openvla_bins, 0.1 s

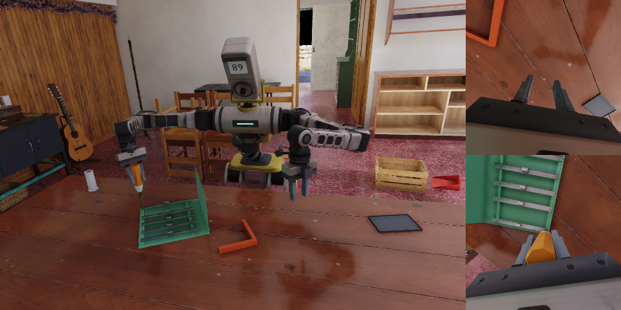R -384 99 1193, 22 96 16, -78 27 -56, 33. L 224 134 1000, 7 93 37, 88 -23 42, 40. Base. Camera 1417, -6 -93 -37

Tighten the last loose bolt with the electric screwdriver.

128 128 128 128 128 128 52 128 128 128 128 128 128 93 128 128 128
